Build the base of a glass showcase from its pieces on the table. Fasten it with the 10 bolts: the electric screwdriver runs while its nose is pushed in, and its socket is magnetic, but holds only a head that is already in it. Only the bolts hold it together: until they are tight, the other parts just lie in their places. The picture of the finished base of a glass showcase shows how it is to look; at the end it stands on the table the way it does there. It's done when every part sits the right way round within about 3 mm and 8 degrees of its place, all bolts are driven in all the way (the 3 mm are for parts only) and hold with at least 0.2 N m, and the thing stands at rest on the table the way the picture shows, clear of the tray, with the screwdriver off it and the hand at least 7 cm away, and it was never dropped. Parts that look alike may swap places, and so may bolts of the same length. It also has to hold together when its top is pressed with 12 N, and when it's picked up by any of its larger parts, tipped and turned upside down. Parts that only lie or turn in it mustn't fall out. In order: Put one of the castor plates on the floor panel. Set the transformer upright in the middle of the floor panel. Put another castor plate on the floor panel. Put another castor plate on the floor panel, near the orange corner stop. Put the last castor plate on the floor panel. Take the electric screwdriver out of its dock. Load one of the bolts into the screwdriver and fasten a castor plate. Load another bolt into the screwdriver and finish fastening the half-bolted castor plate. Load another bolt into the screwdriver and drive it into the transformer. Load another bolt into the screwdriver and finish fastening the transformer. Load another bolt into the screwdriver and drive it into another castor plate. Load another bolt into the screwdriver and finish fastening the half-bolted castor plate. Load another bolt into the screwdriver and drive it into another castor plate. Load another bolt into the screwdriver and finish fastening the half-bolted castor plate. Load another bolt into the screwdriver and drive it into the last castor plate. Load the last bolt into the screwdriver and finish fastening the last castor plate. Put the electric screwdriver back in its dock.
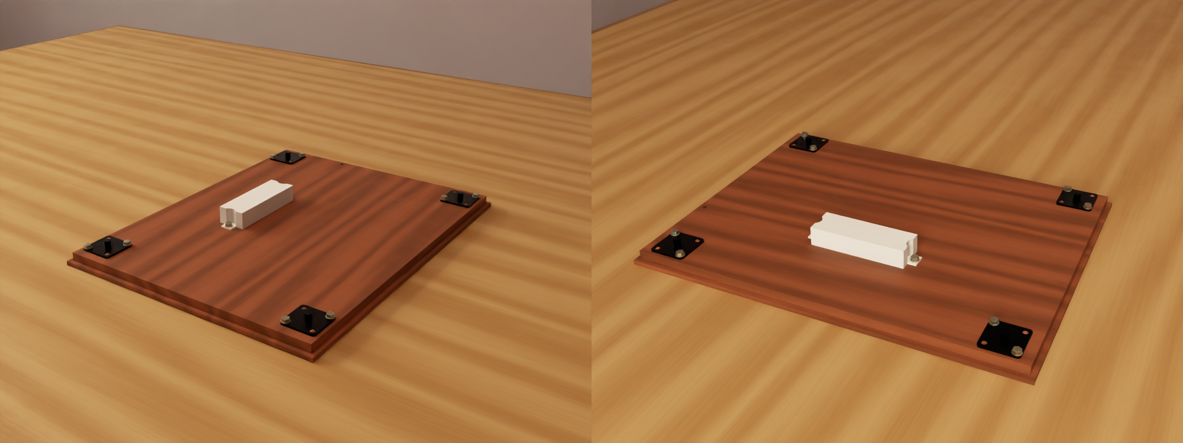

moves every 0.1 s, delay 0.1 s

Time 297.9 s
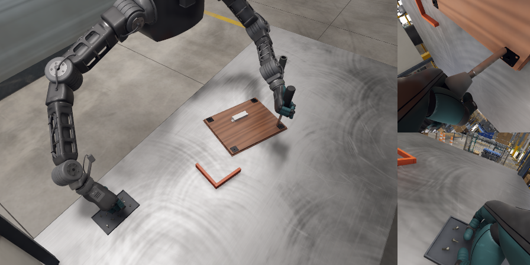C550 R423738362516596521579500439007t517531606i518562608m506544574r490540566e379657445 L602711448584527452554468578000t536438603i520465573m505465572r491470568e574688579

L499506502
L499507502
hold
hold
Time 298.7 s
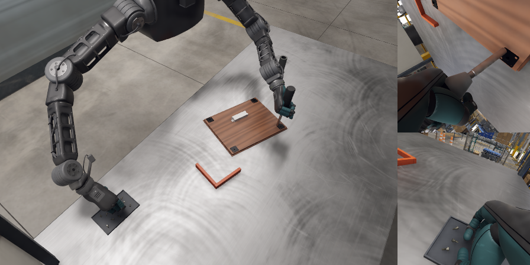C550 R424738362516596521579500439007t517531606i518562608m506544574r490540566e379657445 L602711448584527452554468578000t536438603i520465573m505465572r491470568e574688579

L499507501r500489478
hold
hold
hold
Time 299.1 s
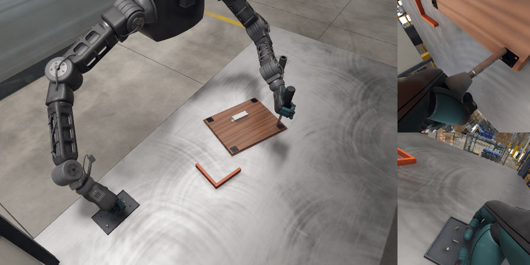C550 R424738362516596521579500439007t517531606i518562608m506544574r490540566e379657445 L602711448584527452554468578000t536438603i520465573m505465572r491469568e574688579

hold
hold
L499507502
hold
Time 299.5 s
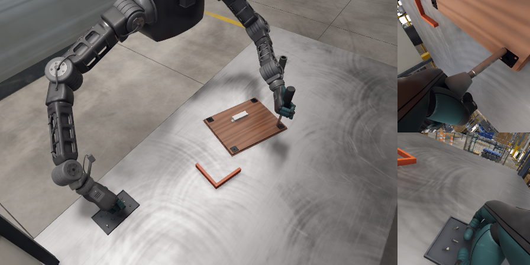C550 R424738362516596521579500439007t517531606i518562608m506544574r490540566e379657445 L602712448584527452554468578000t536438603i520465573m506465572r491469568e574688579

Li501493479
hold
hold
L499507501t498489494
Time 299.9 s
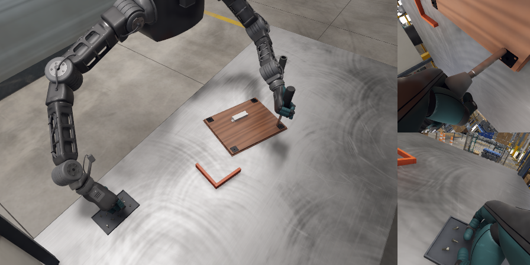C550 R424738362516596521579500439007t517531606i518562608m506544574r490540566e379657445 L602712449584527453554468578000t536438603i520465573m506466572r491470568e573688579

hold
hold
hold
hold
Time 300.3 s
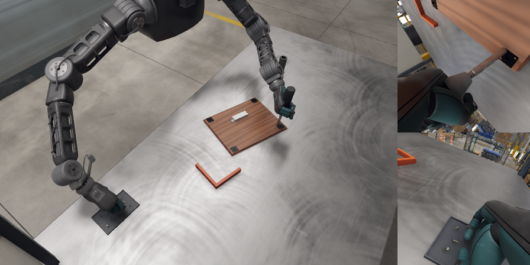C550 R424738362516596521579500439007t517531606i518562608m506544574r490540566e379657445 L602712448584527452554468577000t536438604i519465573m506465572r491470568e574688579

hold
hold
hold
hold
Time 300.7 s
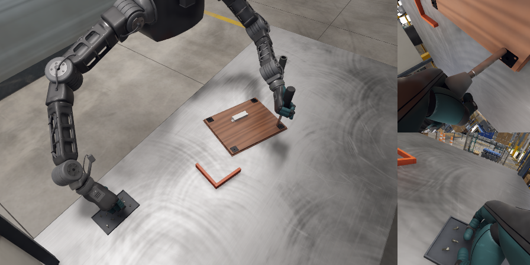C550 R424738362516596521579500439007t517531606i518562608m506544574r490540566e379657445 L602712448584527452555468577000t536438604i519465573m506465572r491470568e574688579

hold
R501501501t500501499i500499499
R505502501500497500500t500504499i500496499m500499498r500500498 Lt498488492
R509505502500495500500t501505498i501495498m500500497r500500497
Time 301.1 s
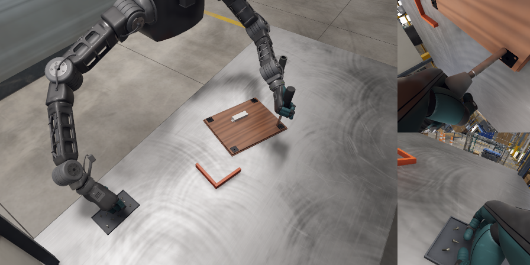C550 R424738362516596521579500439006t517532606i518561607m506544574r490540566e379657445 L602712448584527452555468577000t536438604i519465573m506465572r491470568e574688579

R510508501500495500500t501505498m500500497r500500497
R507509501i500497499m500500497r500500497
R504507501500498500500t500502500m500500497r500500497
R500506501t500502500i500498500m500500497r500500497 Lt498489493
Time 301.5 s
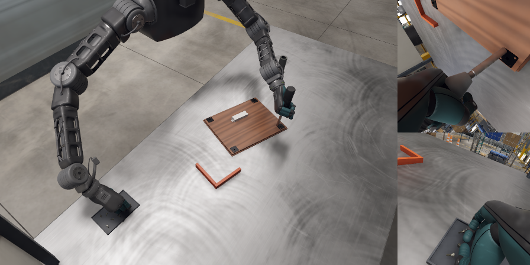C550 R428741362515596522583500444000t518538604i519556606m507544570r490540562e382661444 L602712448584527452555468577000t536438604i519465573m506465572r491470568e574688579

R499505501t499497502i499503502m500499504r500500505
R499504501m500498504
R500502501
Rt500498501m500501502
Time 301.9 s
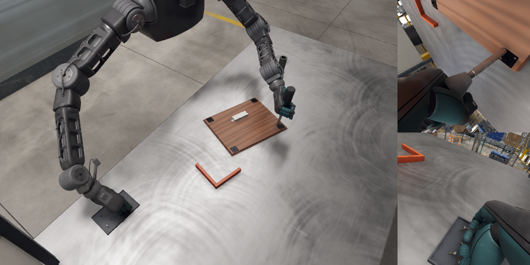C550 R428742363515596522583500445000t518536605i519557607m507542573r490540565e383662444 L602712448584527452555468577000t536438603i519465573m506465572r491470568e574688579

Ri500502501 Lt498489494
Rt500498502
Ri500503502
Ri499502502 Lm500491478
Rt499498502 Li502493479
Ri499502501
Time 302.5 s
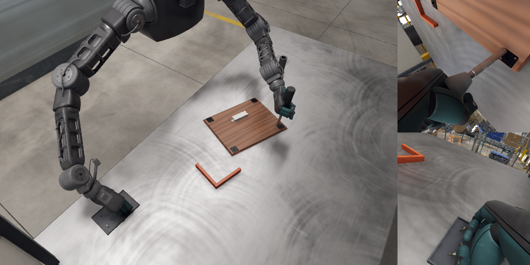C550 R428742362515597522583500445001t518535606i518559608m507543574r490540566e383662444 L602712448584527452555468577000t536438604i520465573m505465572r491470568e574688579

Rt499498502
Rt500497502
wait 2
Rt500498501i500500501
Rt500503500i501495500
Rt500504500
Ri501494500
Ri500495500
